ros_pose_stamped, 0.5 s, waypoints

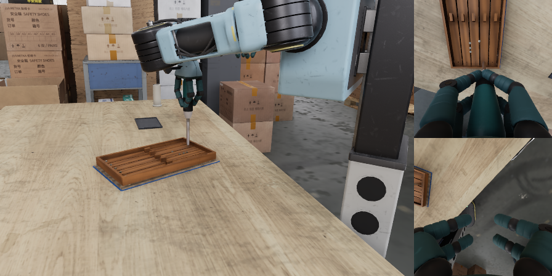R 394 -341 278, 0 0 -100, 1 -100 0, 30, tips 19 -23 109, 19 23 109, -19 23 109, -19 -23 109. L 447 -39 166, 0 -1 -100, 93 -37 0, 0, tips 21 5 129, 19 -8 130, -19 -3 128, -19 8 131. Base. Camera -132 851 411, 47 -82 -32, -86 -50 2
right_pose: {position: {x: 0.3944, y: -0.3408, z: 0.2779}, orientation: {x: 1.000, y: 0.003, z: 0.000, w: 0.001}}
right_gripper: {position: 0.0304}
right_thumb: {thumb_x: 0.0186, thumb_y: -0.0232, thumb_z: 0.1091}
right_index: {index_x: 0.0186, index_y: 0.0234, index_z: 0.1093}
right_middle: {middle_x: -0.0186, middle_y: 0.0229, middle_z: 0.1089}
right_ring: {ring_x: -0.0186, ring_y: -0.0233, ring_z: 0.1090}
left_pose: {position: {x: 0.4475, y: -0.0394, z: 0.1662}, orientation: {x: 0.827, y: 0.562, z: -0.004, w: 0.002}}
left_gripper: {position: 0.0000}
left_thumb: {thumb_x: 0.0209, thumb_y: 0.0052, thumb_z: 0.1286}
left_index: {index_x: 0.0186, index_y: -0.0081, index_z: 0.1303}
left_middle: {middle_x: -0.0186, middle_y: -0.0029, middle_z: 0.1285}
left_ring: {ring_x: -0.0186, ring_y: 0.0083, ring_z: 0.1308}
base: {forward: 0.0000, left: 0.0000, turn_left: 0.000}

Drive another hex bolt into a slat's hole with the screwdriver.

right_pose: {position: {x: 0.3945, y: -0.3407, z: 0.2778}, orientation: {x: 1.000, y: 0.004, z: -0.001, w: 0.000}}
right_thumb: {thumb_x: 0.0186, thumb_y: -0.0235, thumb_z: 0.1090}
right_middle: {middle_x: -0.0186, middle_y: 0.0230, middle_z: 0.1087}
right_ring: {ring_x: -0.0186, ring_y: -0.0234, ring_z: 0.1089}
left_pose: {position: {x: 0.4474, y: -0.0401, z: 0.1607}, orientation: {x: 0.824, y: 0.566, z: -0.008, w: 0.000}}
left_thumb: {thumb_x: 0.0184, thumb_y: -0.0007, thumb_z: 0.1258}
left_index: {index_x: 0.0186, index_y: 0.0080, index_z: 0.1219}
left_middle: {middle_x: -0.0186, middle_y: 0.0069, middle_z: 0.1231}
left_ring: {ring_x: -0.0186, ring_y: -0.0080, ring_z: 0.1225}
base: {forward: 0.0000, left: 0.0004, turn_left: 0.000}
